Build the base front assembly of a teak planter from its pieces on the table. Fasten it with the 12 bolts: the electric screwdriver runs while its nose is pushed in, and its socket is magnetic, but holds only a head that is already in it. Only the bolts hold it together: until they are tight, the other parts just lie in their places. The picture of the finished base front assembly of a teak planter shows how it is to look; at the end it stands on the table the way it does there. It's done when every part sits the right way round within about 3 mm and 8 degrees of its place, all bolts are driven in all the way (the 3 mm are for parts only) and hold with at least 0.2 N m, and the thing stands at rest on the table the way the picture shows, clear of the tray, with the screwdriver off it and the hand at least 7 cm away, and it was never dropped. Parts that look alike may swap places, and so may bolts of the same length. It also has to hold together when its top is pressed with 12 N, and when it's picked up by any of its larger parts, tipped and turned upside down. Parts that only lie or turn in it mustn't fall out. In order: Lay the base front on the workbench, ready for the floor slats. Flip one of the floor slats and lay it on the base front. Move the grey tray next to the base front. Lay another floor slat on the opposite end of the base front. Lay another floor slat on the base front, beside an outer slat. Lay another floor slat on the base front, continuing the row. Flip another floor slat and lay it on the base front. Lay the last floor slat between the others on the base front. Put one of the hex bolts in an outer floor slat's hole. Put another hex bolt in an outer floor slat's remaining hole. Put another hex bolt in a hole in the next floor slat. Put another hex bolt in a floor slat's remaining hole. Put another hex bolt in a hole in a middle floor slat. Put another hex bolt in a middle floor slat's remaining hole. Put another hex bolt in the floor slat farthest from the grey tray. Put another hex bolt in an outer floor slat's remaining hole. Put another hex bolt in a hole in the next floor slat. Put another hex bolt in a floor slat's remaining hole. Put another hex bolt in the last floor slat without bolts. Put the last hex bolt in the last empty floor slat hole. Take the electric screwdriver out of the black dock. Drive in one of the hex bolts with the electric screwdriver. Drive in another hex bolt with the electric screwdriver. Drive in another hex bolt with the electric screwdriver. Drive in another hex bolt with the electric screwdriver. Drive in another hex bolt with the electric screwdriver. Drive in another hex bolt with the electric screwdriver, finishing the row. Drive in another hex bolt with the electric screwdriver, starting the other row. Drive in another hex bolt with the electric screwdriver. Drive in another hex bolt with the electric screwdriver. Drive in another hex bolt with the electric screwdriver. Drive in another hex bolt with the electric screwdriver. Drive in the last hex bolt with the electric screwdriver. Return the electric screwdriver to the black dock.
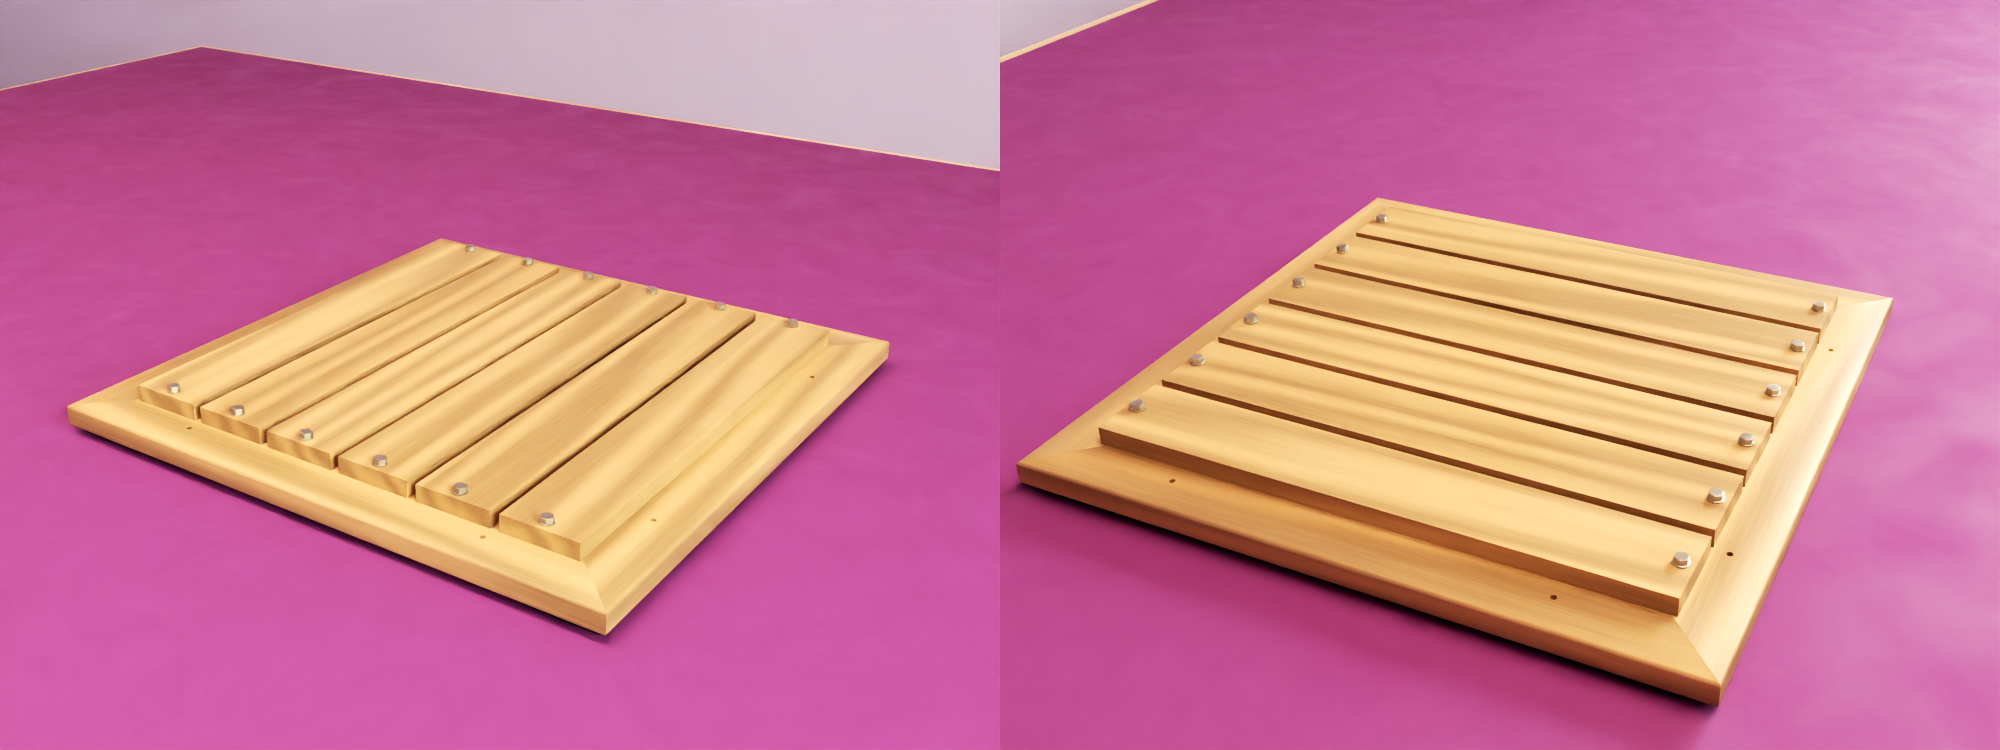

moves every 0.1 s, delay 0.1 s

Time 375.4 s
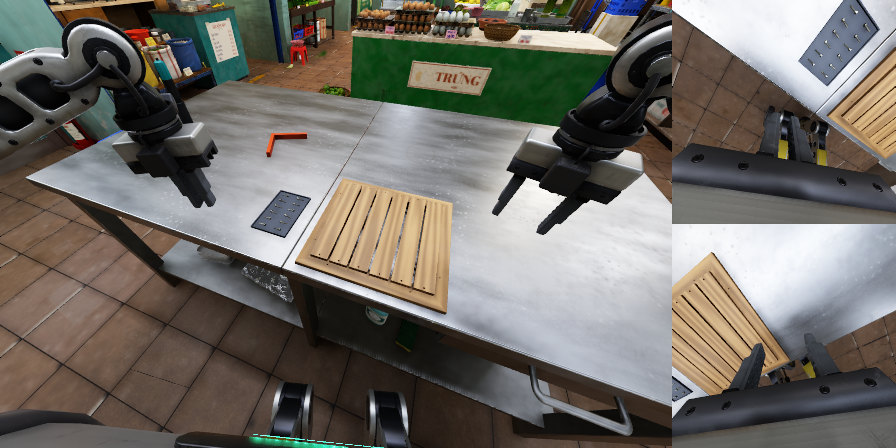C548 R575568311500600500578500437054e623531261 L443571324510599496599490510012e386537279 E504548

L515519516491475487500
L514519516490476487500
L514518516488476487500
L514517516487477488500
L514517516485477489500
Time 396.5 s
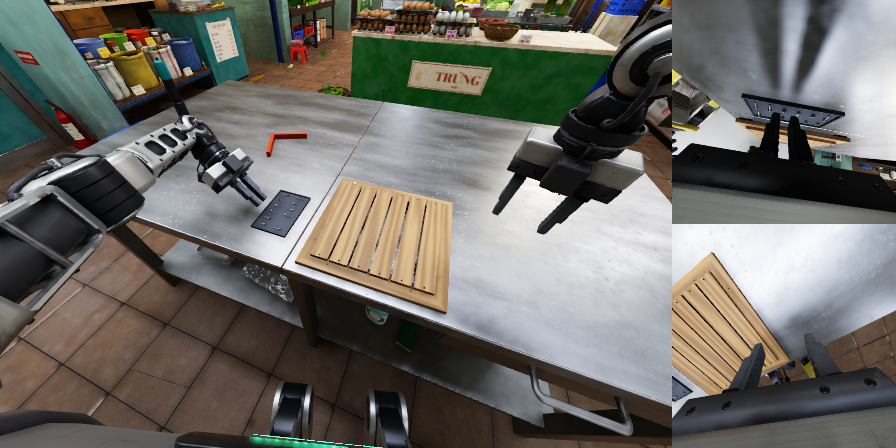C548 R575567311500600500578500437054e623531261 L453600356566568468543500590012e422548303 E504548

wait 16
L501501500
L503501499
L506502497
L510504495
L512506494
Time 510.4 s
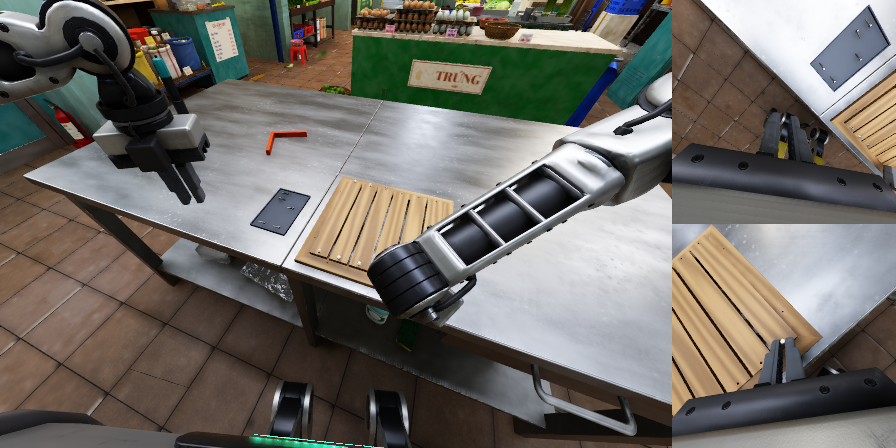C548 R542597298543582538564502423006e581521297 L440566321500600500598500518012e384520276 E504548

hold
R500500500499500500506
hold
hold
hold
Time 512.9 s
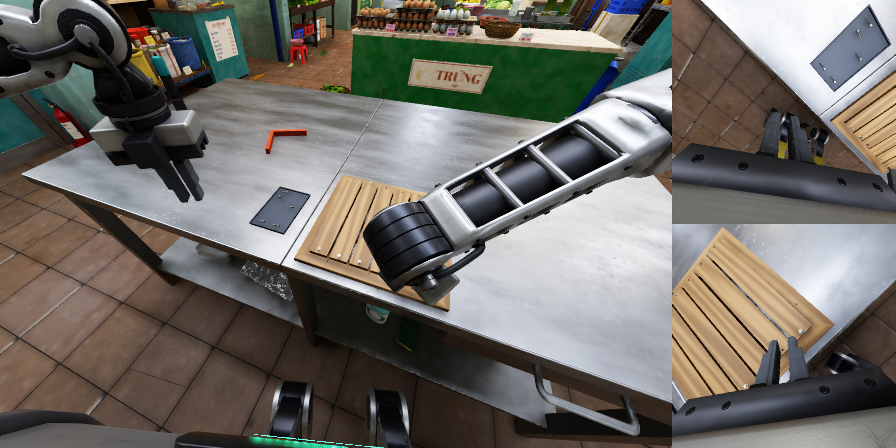C548 R535588302533587537557513419012e583514296 L440564321500600499598500518012e384520276 E504548

R462504534502513527500e512522498
R462504534501513527500
R463504534499513527500
R462504534498513528500
R462504534497513528500
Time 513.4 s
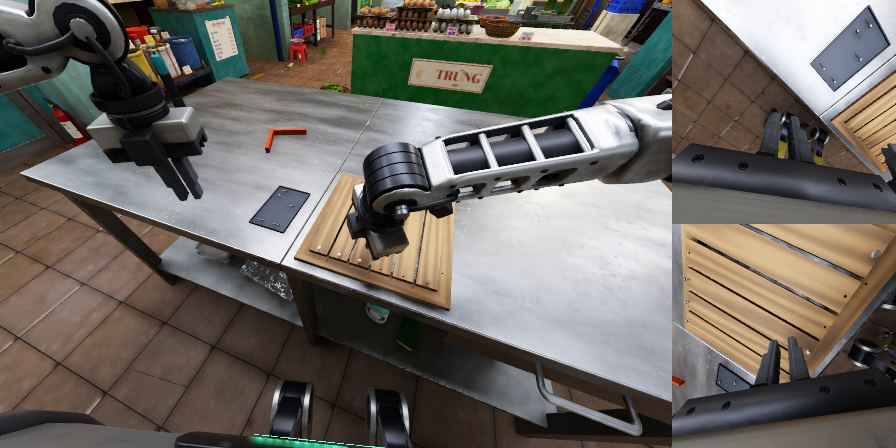C548 R513589321493594534521535409012e588526295 L440563321500600500598500518012e384519277 E504548

R462503534495513527500
R462502533494512527500
R463502533493512527500
R464502533492512527500e488524501
R464503533491511526500
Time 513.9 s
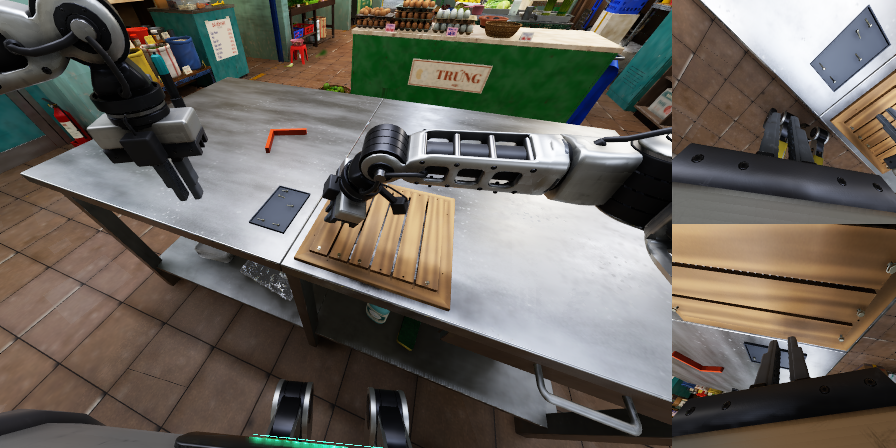C548 R495590337459586530486527405012e585537295 L440563321500600500598500518012e384519277 E504548

R465503531491510525500
R471508526492508521500
R480512518494505514500
R488514509496503508500
R495511503
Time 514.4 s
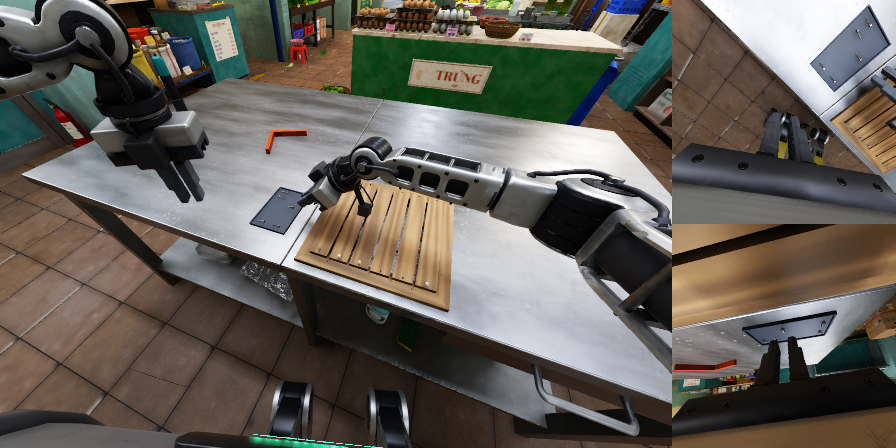C548 R480594352434570527465502406012e575551296 L440565321500600499598500518012e384520276 E504548

R499506500500500501500
hold
R500501500
hold
hold
hold
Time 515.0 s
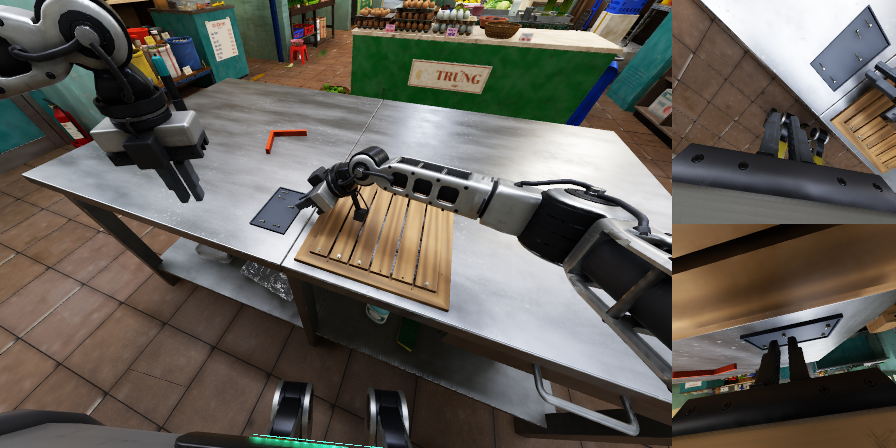C548 R478597352432568526464500407012e574553295 L440565321500600500598500518012e384520276 E504548

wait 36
R499500500
R498501501
R495502502
R490503504500499500500
R487504505
R487506506500499500500
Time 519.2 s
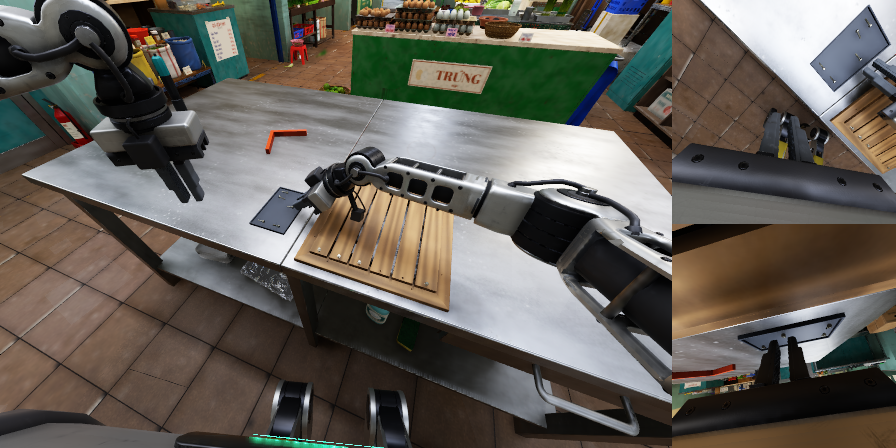C548 R475598354431568526465500406012e569554296 L440565321500600500598500518012e384520276 E504548

R490507505
R494507502
R497506501
R499505500
R500503500
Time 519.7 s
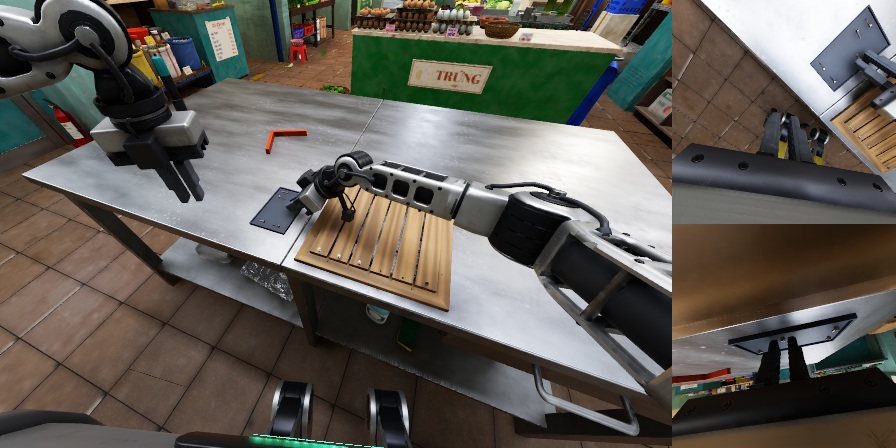C548 R471602355431568525466500406012e565556296 L440565321500600500598500518012e384520276 E504548

hold
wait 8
R501502500500500500495
hold
hold
R500502500500500499497
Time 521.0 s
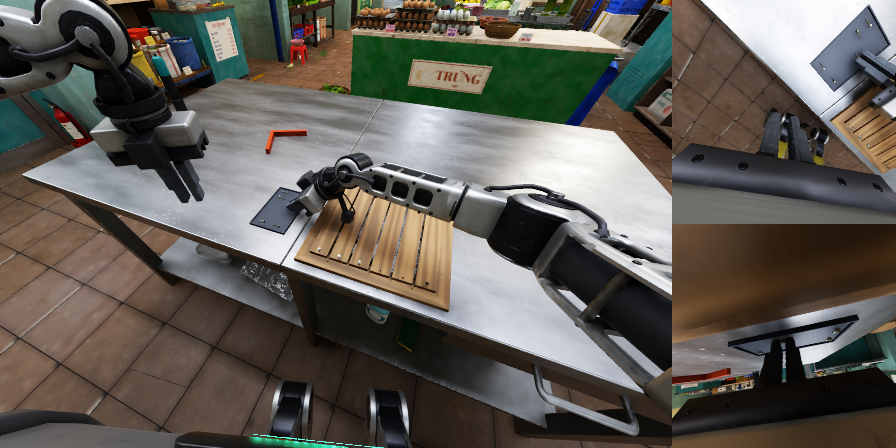C548 R471602355431567526465500406006e565556296 L440565321500600500598500518012e384520277 E504548

hold
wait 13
R501501500
R501498500
R501493500
R500483500
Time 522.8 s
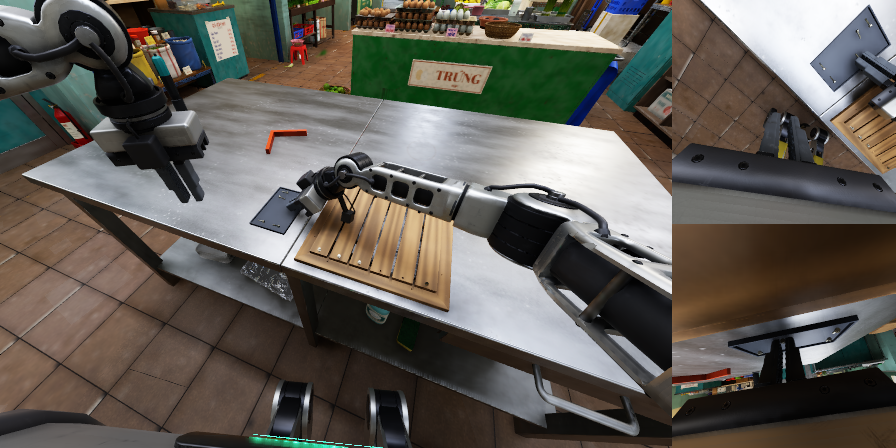C548 R472602355431568525466500406006e565556296 L440565321500600500598500518012e384520276 E504548

R503476500501499498500
R513476500504497494500
R525481500508494489500
R538490501511491483500
R547496501513489478500
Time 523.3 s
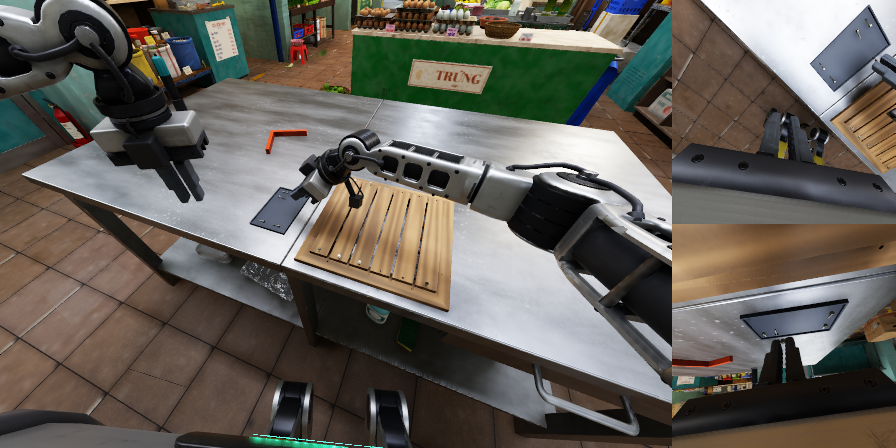C548 R479591355438573528472512405006e573546298 L440565321500600500598500518012e384520276 E504548

R552498500513487476500
R553498500513486475500
R554499500512485475500
R554499500510485474500
R554498501509485474500
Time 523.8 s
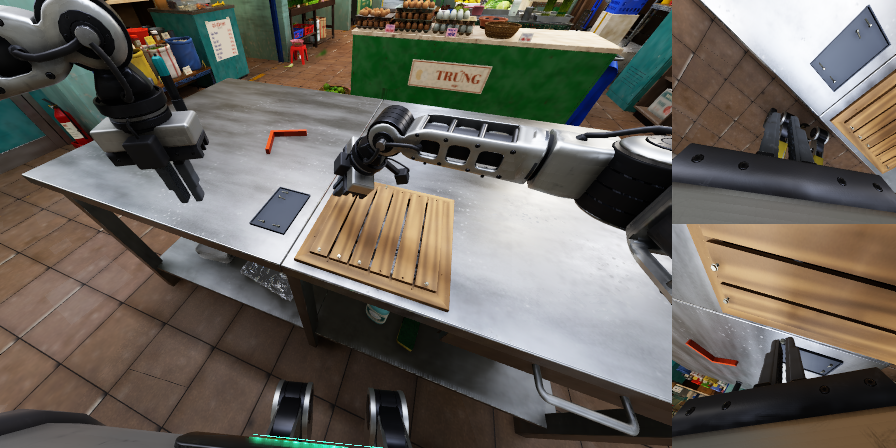C548 R504590355463586535503538408006e584536296 L440565321501600499598500518012e384520276 E504548

R553497501508485474500
R554497500506485473500
R554497500505485473500
R553496500503485473500
R553495500502485473500
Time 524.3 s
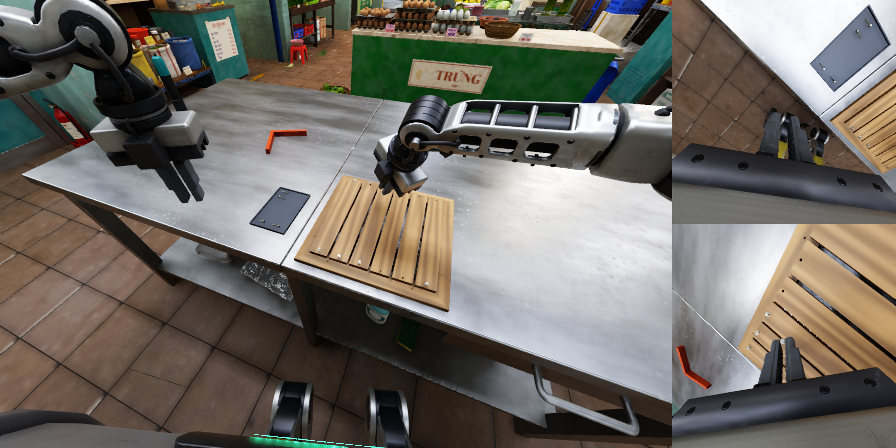C548 R536588356500591542552537423006e595525291 L440565321500600499598500518012e384520276 E504548

R553495500501485473500
R551497500500486474500
R543501500499488477500
R533505500499492482500
R519511500499495490500
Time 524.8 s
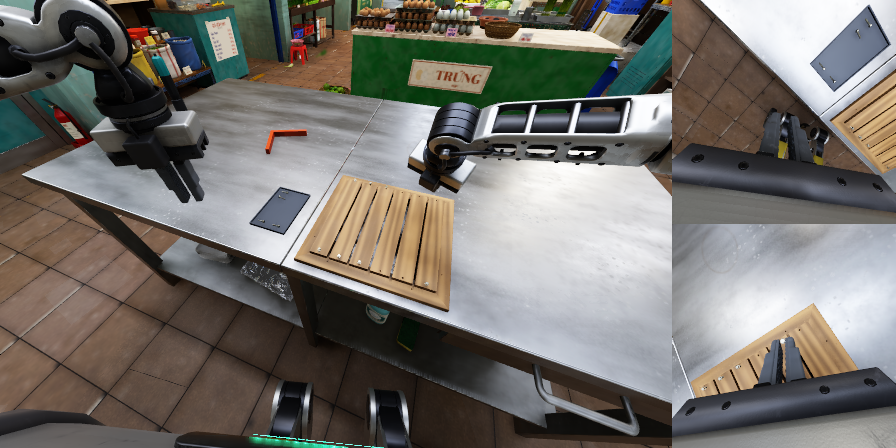C548 R561587356529583547580506440006e600521287 L440565321500600500598500518012e384520276 E504548

R508514500500498496500
R502512500
R500508500
hold
hold
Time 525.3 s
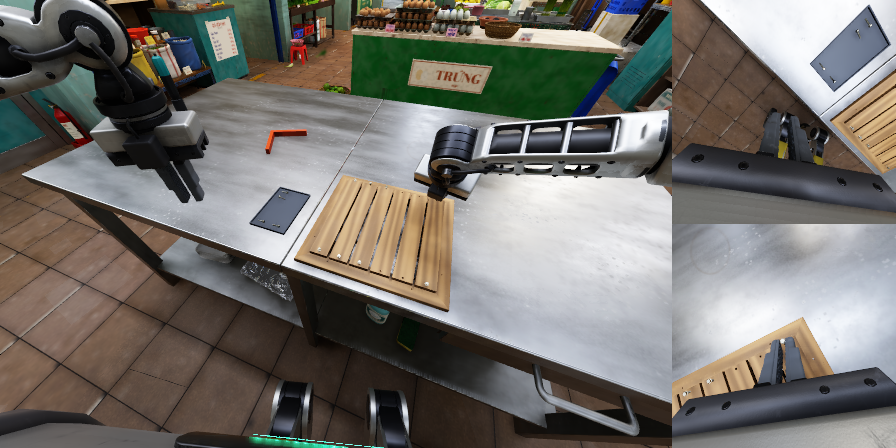C548 R565592356533582548582501442006e600523287 L440565321500600500598500518012e384520276 E504548

hold
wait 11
R499501500
R499504500
R499506500
R499506500
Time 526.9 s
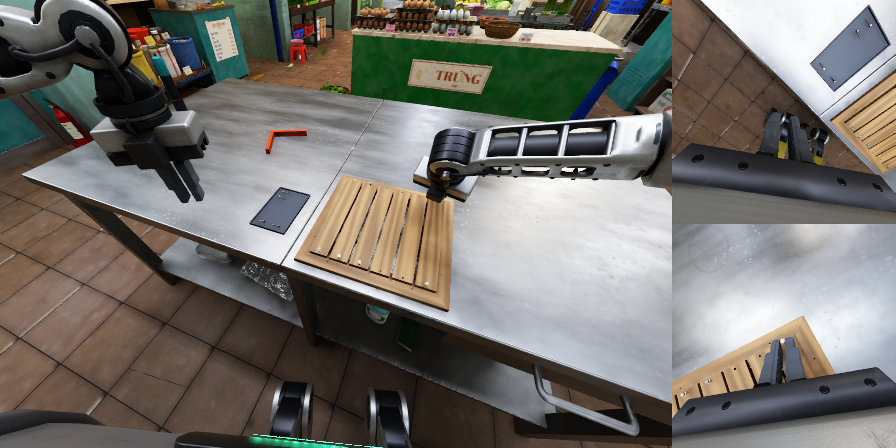C548 R565593356533582548581501442006e600524288 L440565321500600500598500518012e384520276 E504548

R499506499
R499505499
R500504500
R500503500
R500502500
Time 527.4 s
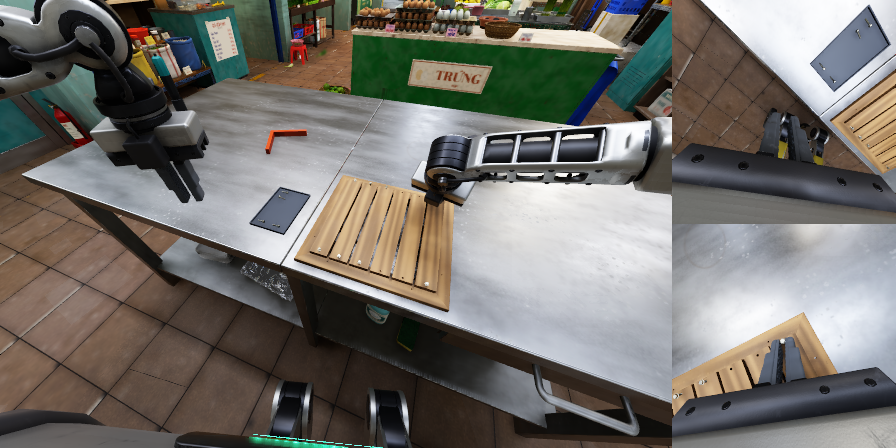C548 R564596356533582548581501442006e600525288 L440565321500600500598500518012e384520276 E504548

hold
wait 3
R500500500
Re502507499
R500500500500500500506
hold
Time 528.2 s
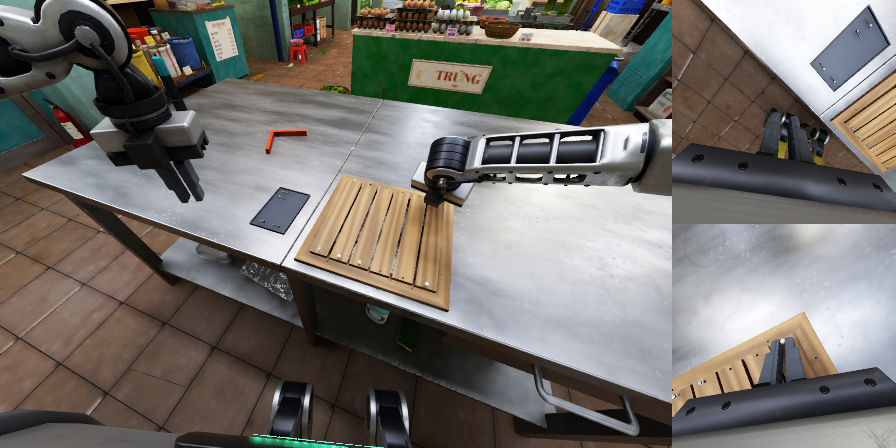C548 R564596356533582548581501442006e600527288 L440565321500600500598500518012e384520276 E504548

hold
hold
hold
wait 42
R500499500
R499496499
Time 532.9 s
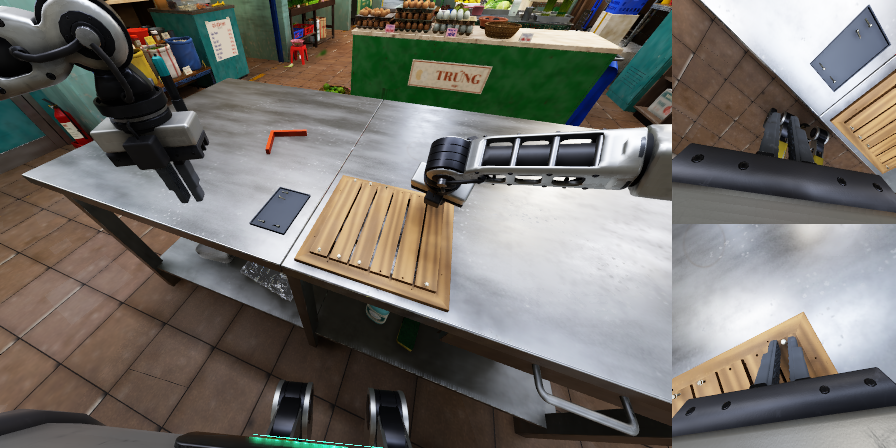C548 R564596356533582548581501442012e600527288 L440565321500600500598500518012e384520276 E504548

R497489498
R495482496500501501500
R487482495500503506500
R476487494500506512500
R466494493500510518500
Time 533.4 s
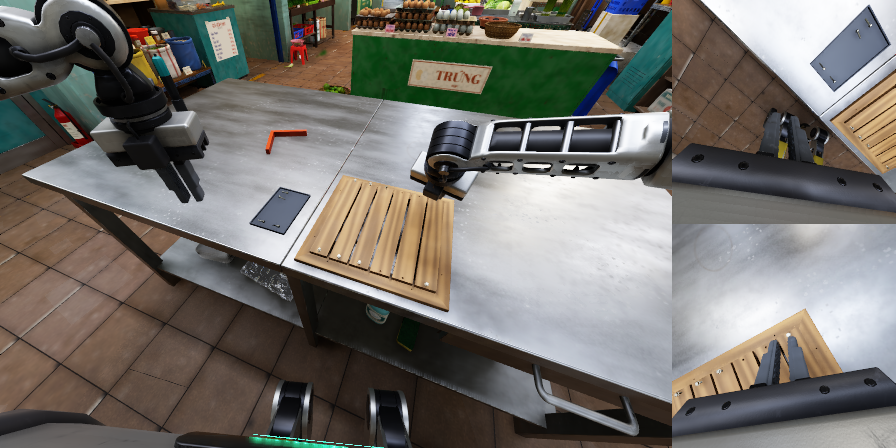C548 R558589354527584547578509438012e600524287 L440565321500600500598500518012e384520276 E504548

R458500491500513523500
R453503491499515525500
R450504491498515526500
R450504492497515526500
R452504491496515525500
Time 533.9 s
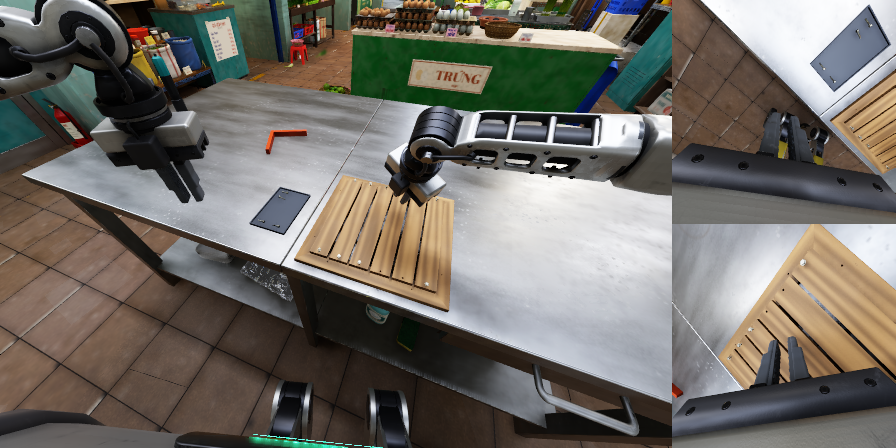C548 R534590349499591540549536420012e596530290 L440565321500600500598500518012e384520276 E504548

R452503491494516525500
R452502491493516525500
R452502492492515525500
R451502491491515524500e487516504
R451501491490515524500
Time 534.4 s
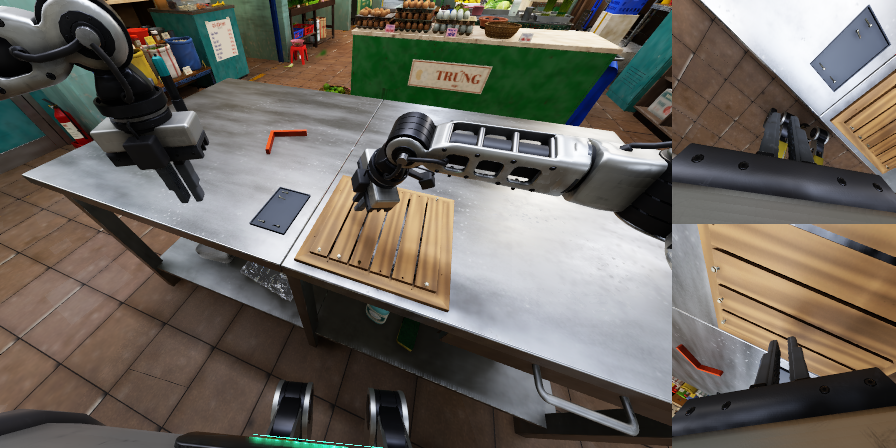C548 R508592344468589532506536407012e590540293 L440565321500600500598500518012e384520276 E504548

R451500491489515524500
R452501491487514523500
R452500491486513523500
R454502491486512522500
R457503492486511520500
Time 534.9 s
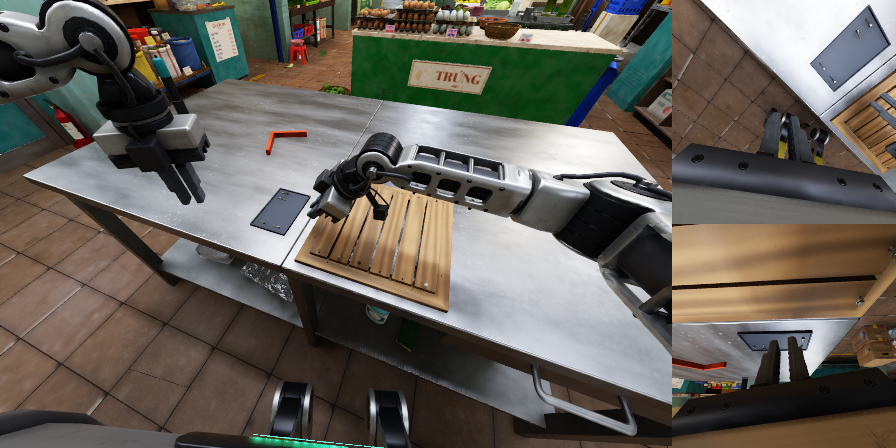C548 R485592340442578525474511404012e582549294 L440566321500600500598500518012e384520276 E504548

R466507493488509516500
R478512495492506511500
R489512498496503506500
R496509500
R499505500
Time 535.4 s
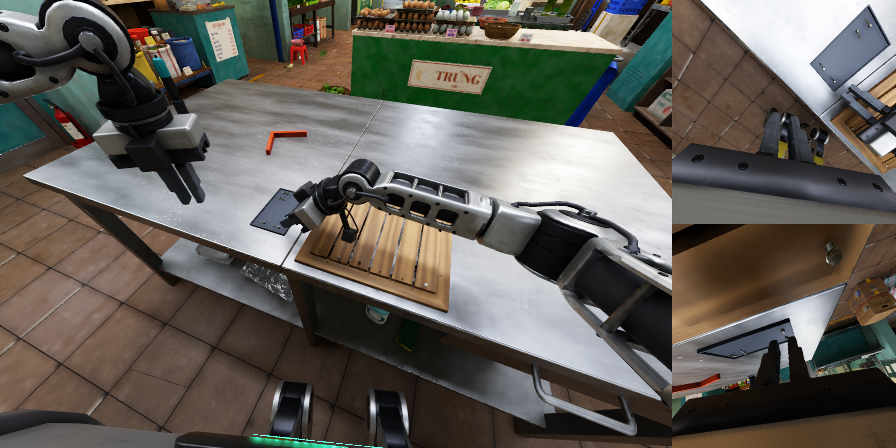C548 R472597337429567521462488408012e575560292 L440566321500600500598500518012e384520276 E504548

hold
hold
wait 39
R499500500
R498501501500501500500
R494503503500502500500
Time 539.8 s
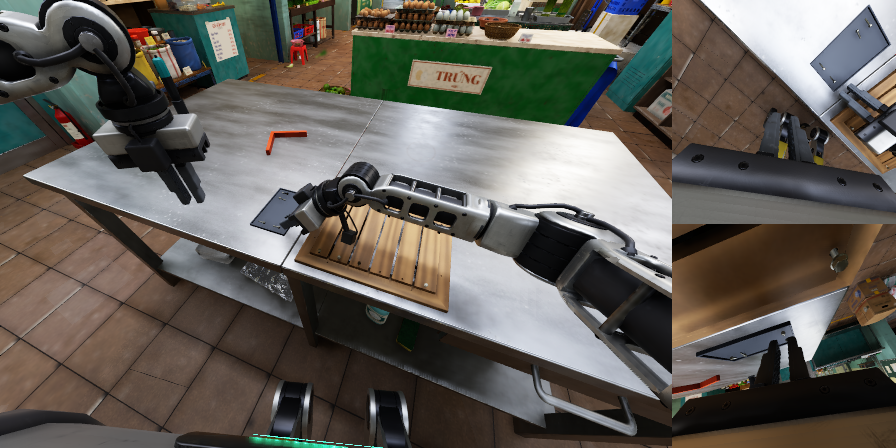C548 R471598337429567521463489408012e574560292 L440566321500600500598500518012e384520276 E504548

R489505505500503499500
R487506505500504499500
R488506505500504500500
R492507503500503500500
R495507501
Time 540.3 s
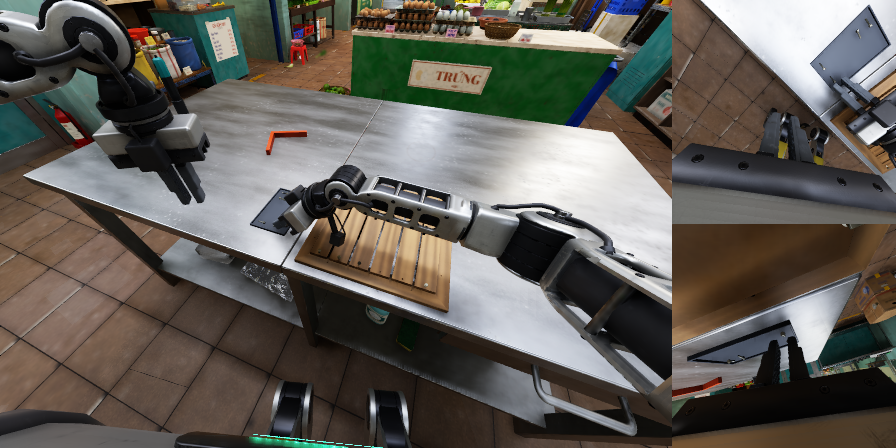C548 R466600339431568524458489410012e569561293 L440566321500600500598500518012e384520276 E504548

R498505500
R500504500
hold
hold
hold
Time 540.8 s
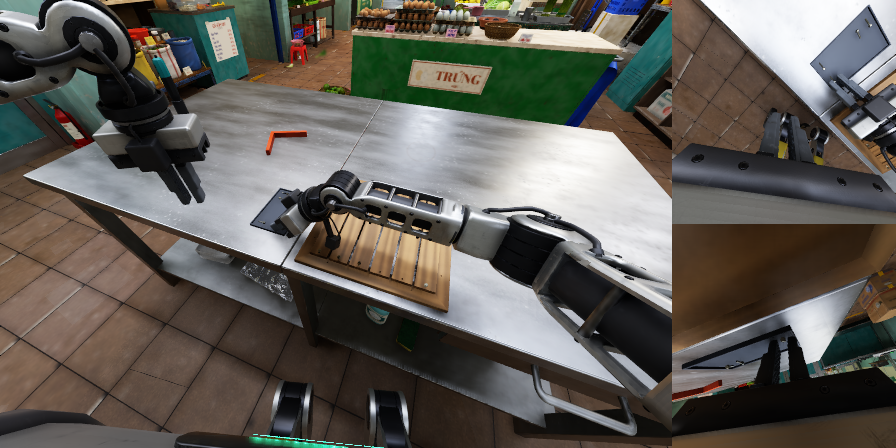C548 R465602340431568525457489411012e567562293 L440566321500600500598500518012e384520276 E504548

hold
hold
Re499505499
hold
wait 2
R500501500500500500495
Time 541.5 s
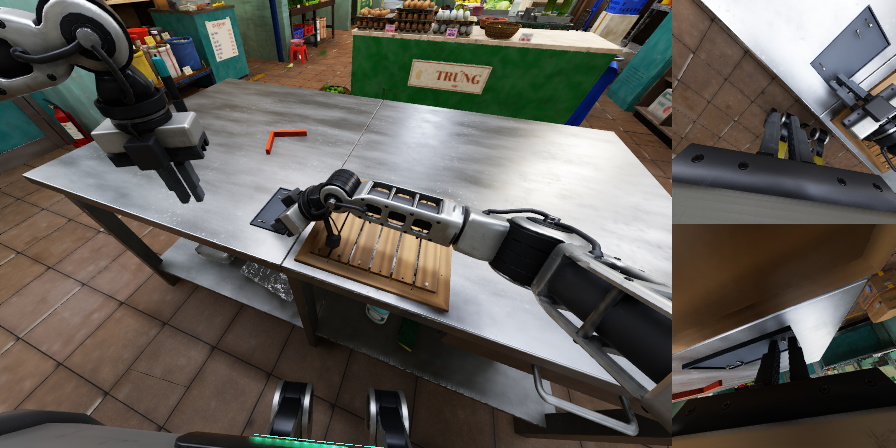C548 R465602340431568525456489411012e567563292 L440565321500600500598500518012e384520276 E504548

hold
R501501501500500499497
hold
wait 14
R500500501
R500497501
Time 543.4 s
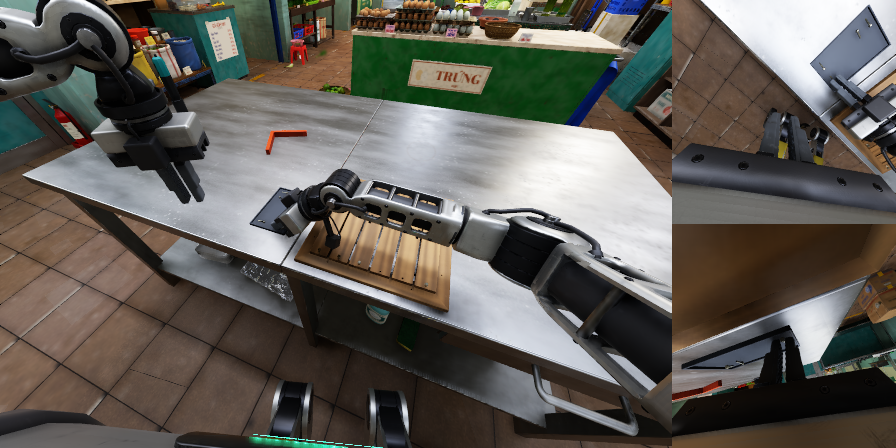C548 R465602339431568525457489411006e567563293 L440565321500600500598500518012e384520276 E504548

R501490501
R501480500
R506475501502499497500
R516477503506496492500
R527483506510492487500
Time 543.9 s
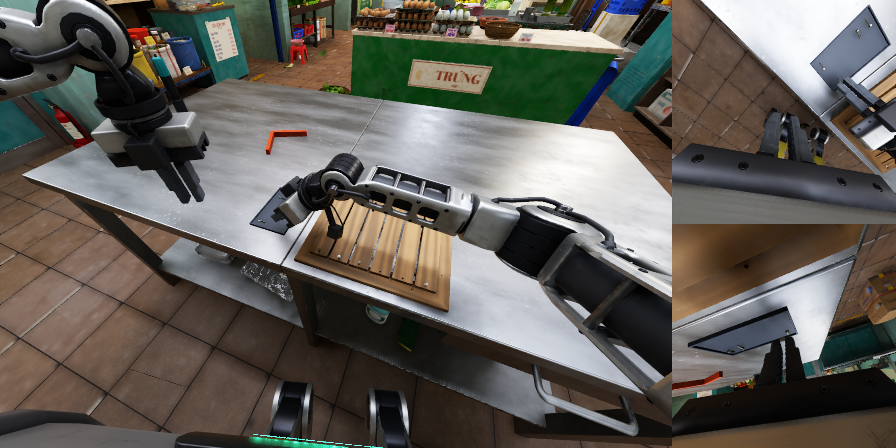C548 R469593340434571526458495409006e570557295 L440565321500600500598500518012e384520276 E504548

R539491509514489481500
R547497511515487478500
R550499511515485476500
R550499510513484475500
R550499511512484474500
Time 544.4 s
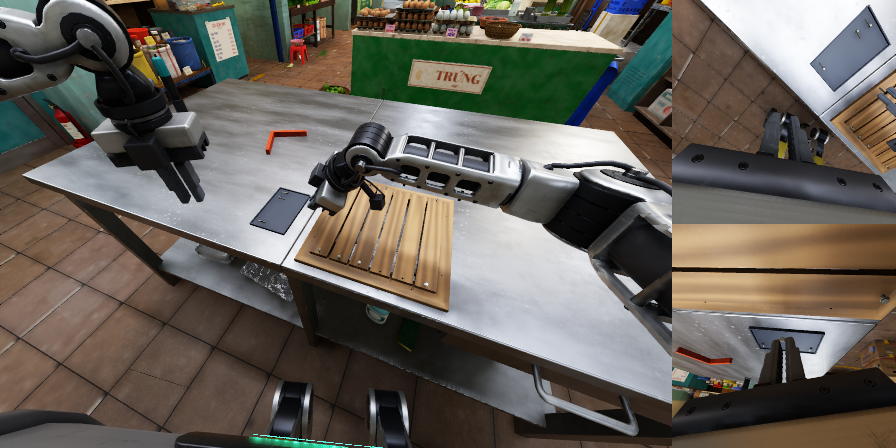C548 R490590345455583533483528406006e578547296 L440565321500600500598500518012e384520276 E504548

R550499512511484474500
R550499511510483474500
R550498511509483474500
R550498511507483473500
R550497511505483473500
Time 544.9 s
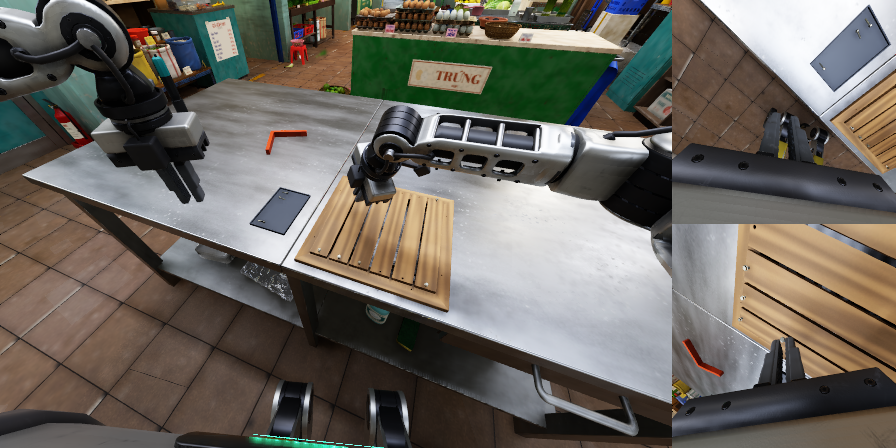C548 R519589352490590542534543416006e588534294 L440565321500600500598500518012e384520276 E504548

R550496511504483473500
R550496510503484472500
R550497511502484472500
R547498510500485474500
R541501509499487477500
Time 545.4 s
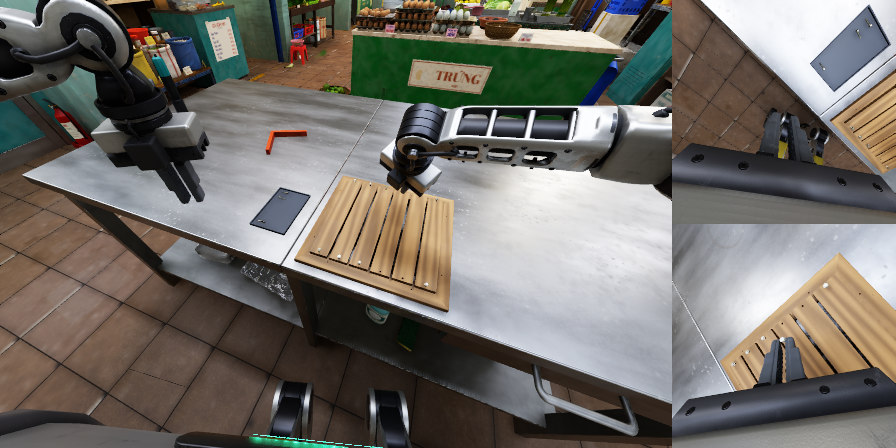C548 R543588357518586548571522433006e592527293 L440565321500600500598500518012e384520276 E504548

R530506507499491482500
R517513504500495490500
R506515501500498496500
R501511500
R499505500
